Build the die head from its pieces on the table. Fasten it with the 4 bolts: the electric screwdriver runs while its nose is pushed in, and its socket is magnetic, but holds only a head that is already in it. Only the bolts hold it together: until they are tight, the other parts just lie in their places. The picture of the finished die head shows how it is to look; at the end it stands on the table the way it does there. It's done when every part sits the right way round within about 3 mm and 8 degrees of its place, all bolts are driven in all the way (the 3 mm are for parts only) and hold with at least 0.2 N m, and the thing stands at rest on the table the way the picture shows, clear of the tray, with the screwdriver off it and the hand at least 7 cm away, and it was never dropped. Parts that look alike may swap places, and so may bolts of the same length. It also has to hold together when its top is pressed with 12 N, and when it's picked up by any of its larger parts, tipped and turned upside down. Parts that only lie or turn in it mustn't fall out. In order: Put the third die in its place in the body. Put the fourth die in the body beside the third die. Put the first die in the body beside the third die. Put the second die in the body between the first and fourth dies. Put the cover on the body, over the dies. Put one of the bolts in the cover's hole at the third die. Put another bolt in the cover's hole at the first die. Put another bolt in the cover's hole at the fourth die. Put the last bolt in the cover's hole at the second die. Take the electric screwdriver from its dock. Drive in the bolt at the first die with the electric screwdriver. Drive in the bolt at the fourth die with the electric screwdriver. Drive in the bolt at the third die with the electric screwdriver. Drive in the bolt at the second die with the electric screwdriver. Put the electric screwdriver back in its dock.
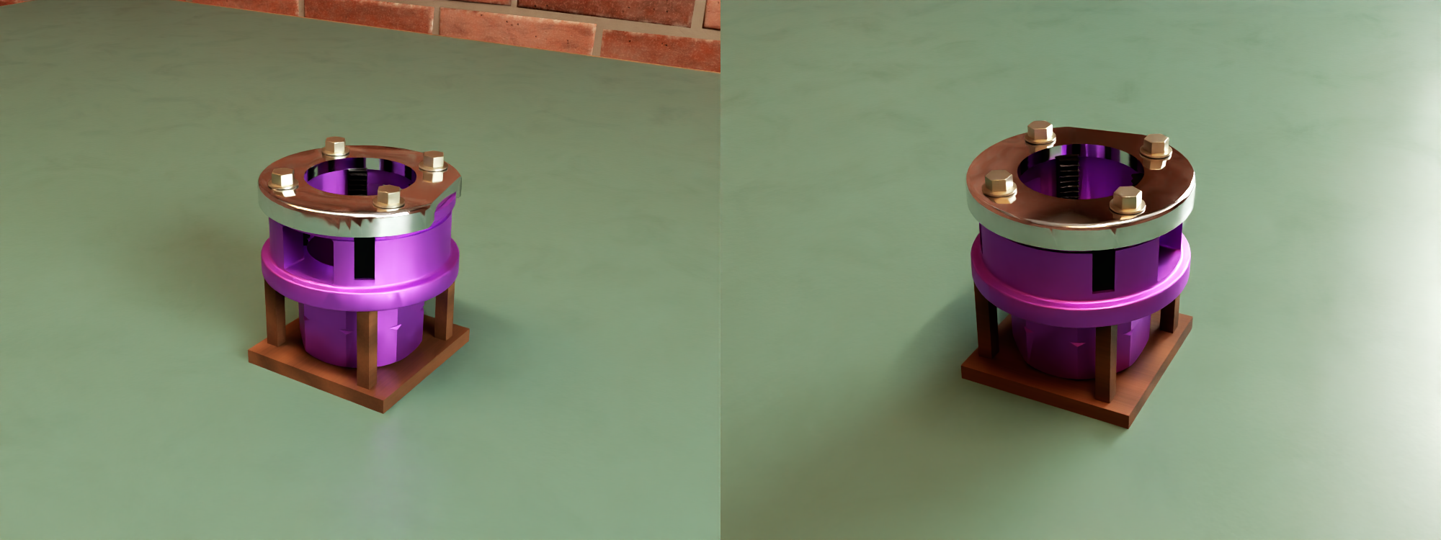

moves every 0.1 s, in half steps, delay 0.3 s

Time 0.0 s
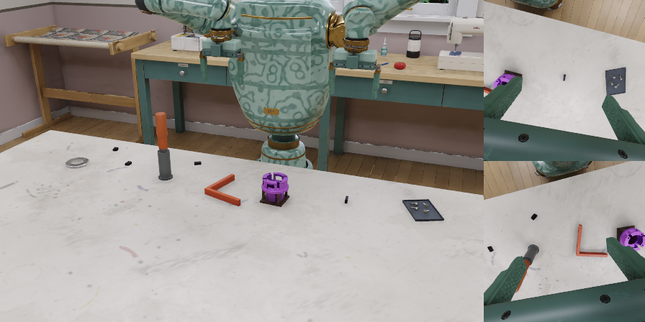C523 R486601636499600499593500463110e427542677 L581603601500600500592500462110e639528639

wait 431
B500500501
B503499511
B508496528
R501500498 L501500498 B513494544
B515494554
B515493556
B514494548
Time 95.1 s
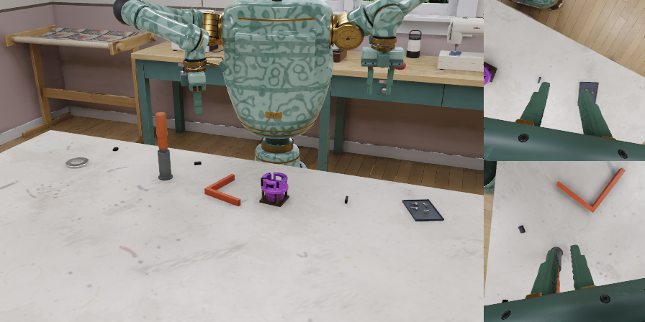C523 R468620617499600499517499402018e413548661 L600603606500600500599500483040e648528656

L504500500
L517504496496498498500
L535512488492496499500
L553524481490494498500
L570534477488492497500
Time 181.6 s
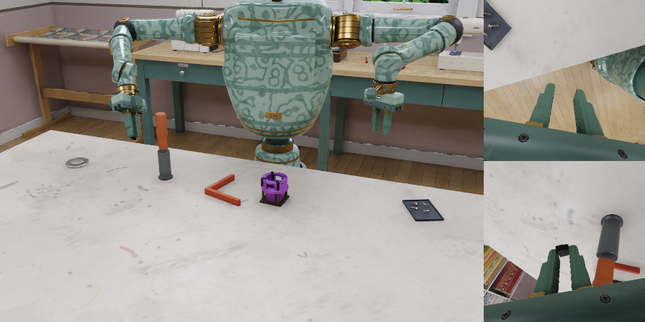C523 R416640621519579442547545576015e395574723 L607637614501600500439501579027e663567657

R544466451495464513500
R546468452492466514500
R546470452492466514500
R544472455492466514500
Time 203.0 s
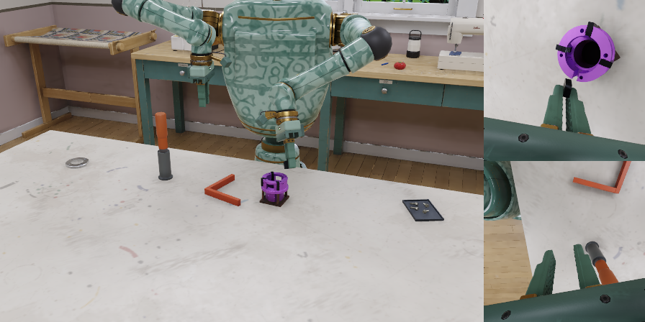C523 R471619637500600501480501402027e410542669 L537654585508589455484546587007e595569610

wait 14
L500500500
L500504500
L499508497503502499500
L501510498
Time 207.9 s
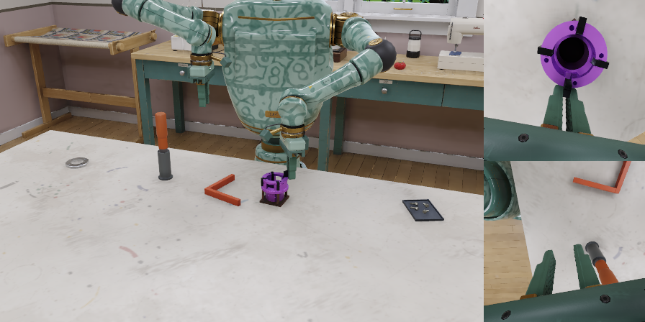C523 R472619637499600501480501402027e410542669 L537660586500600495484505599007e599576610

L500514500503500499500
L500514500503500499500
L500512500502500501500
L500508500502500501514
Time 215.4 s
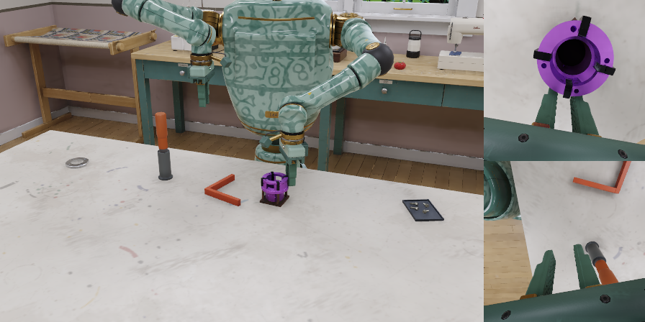C523 R472619637500600501480501402027e410542669 L537664586499600499483501599019e599578610

L501468503
L502468501500498500515
L498474499500494500500
L494484500500486500540
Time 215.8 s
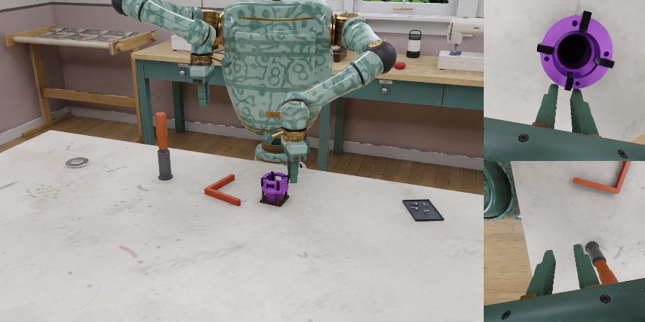C523 R472619637500600501480501402027e410542669 L538660586499600499483501599019e600576610

L489492500501476498540
L486498498501468498540
L483498499500466500500e477490499
L485498500500466500500
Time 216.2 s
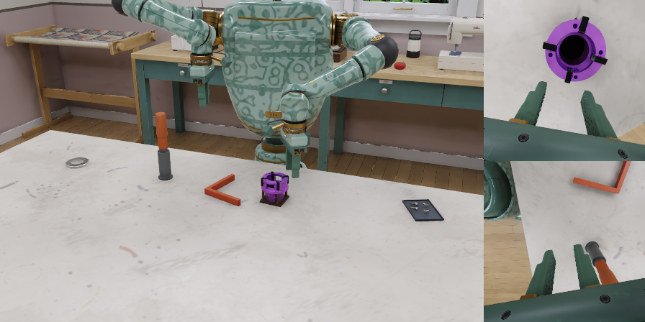C523 R472619637499600501480501402027e410542669 L537656586499600499478501597063e600573610

L487498501500470500500
L489502500502476501500
L492500499500482500500
L495500502500490500500
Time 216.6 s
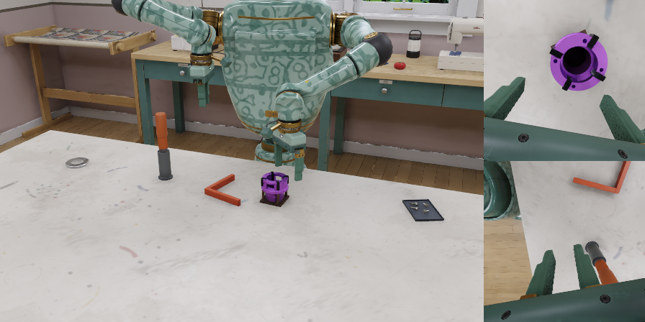C523 R472619637499600501480501402027e410541668 L534656585500600499452501588103e595571610

hold
hold
hold
hold
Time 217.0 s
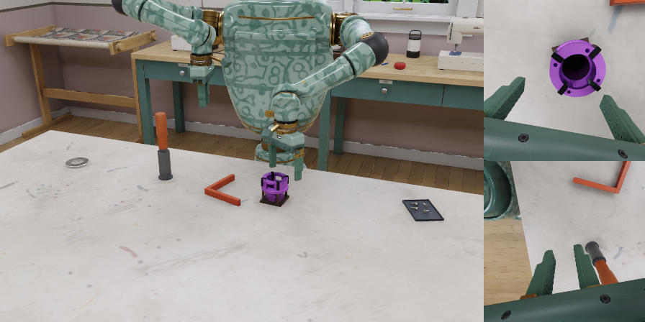C523 R472619637499600501480501402027e410541668 L532656585500600500442500581103e594571610

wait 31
L500502500
L500512500
L500522500
L500532500
L500534500
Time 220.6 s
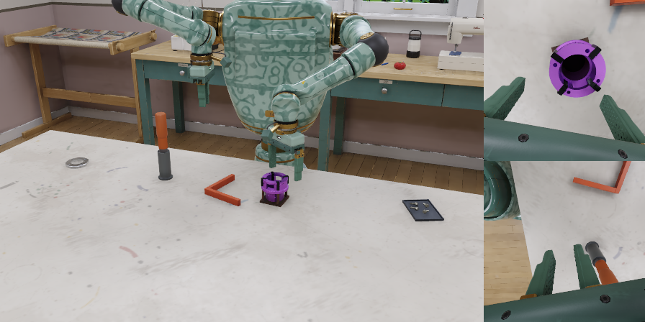C523 R472619637499600501480501402027e410541668 L532657585500600500442500582103e593572610

L502520496
L502506494
L502500494
L503498493
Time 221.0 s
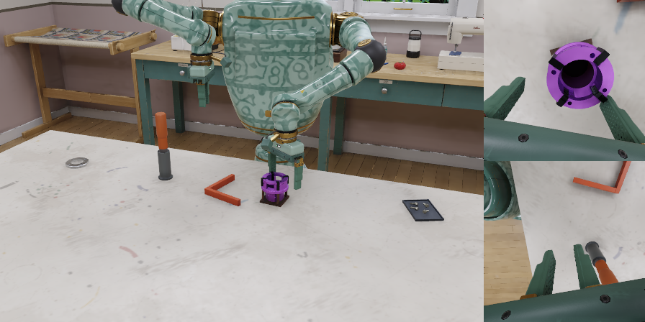C523 R472619637499600501480501402027e410541668 L532663585500600500442500582103e592576610

L501498492
L501500492
hold
L500498500
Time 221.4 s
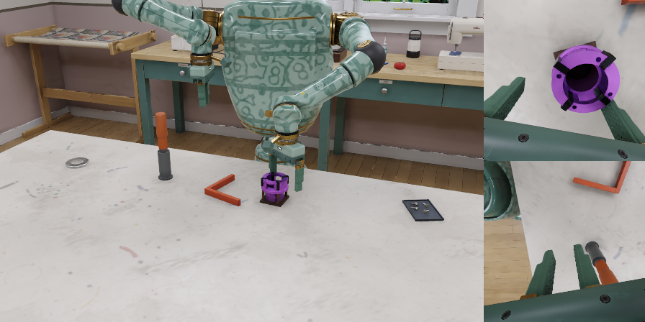C523 R472619637500600501480501402027e410541668 L533663583500600500442500582104e592577610

L500498511e499488497
L494498521
L481498514
L470498499
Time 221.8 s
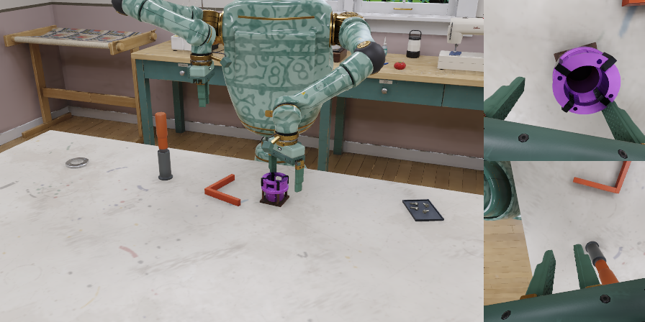C523 R472619636499600501480501402027e410542669 L532663584500600500442500582103e592577610

L461500490
L453500487
L451498488
L456498491
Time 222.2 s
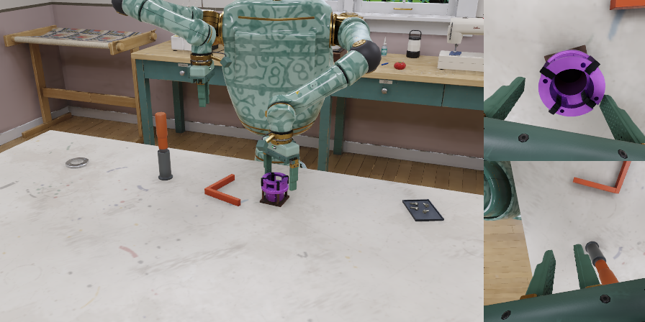C523 R472619637499600501480501402027e410542669 L528663584500600500442500582103e589577610

L475498498
L491500505
L499498508
L501498509
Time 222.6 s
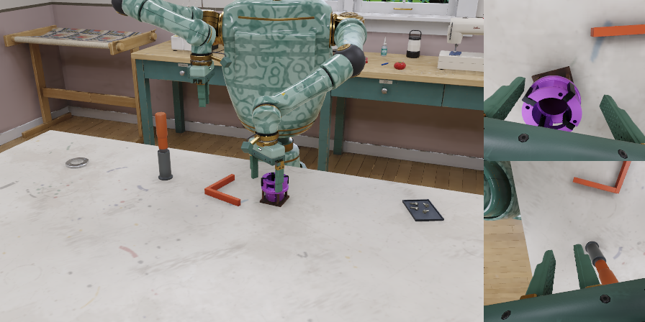C523 R471619637500600501480501402027e410542669 L518663582501600500442500581103e578580611

L499500508
L499500508
hold
L502500501
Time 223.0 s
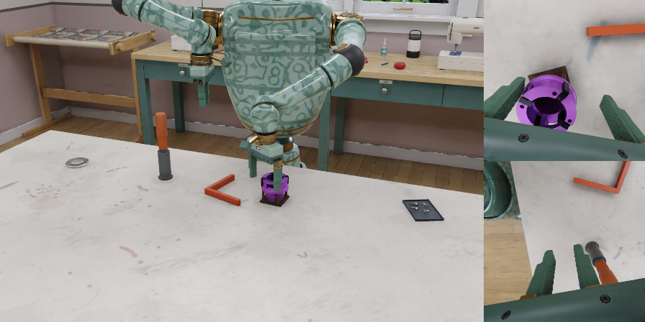C523 R472619637500600501480501402027e410542669 L517663584500600500442500582104e578579611

L502500490
L506498481500498500500
L510498487500492500500
L512500496500486500500
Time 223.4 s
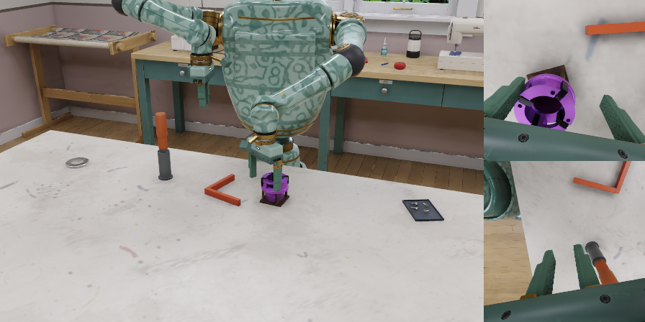C523 R472619637500600501480501402027e410542669 L517663584500600500442500582103e578579611

L517498505500478500500e512484496
L521498506500470500500
L523498507500466500500
L523500507500466500500
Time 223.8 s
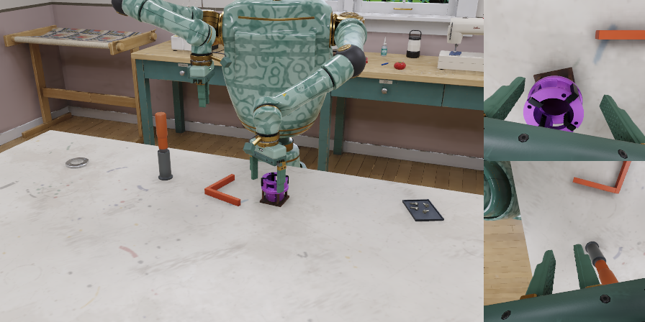C523 R472619637500600501480501402027e410542669 L519664582500600500436500577103e579580611

L518498499500466500500
L510498487500466500500
L506498479500464500500
L503500477500466500500
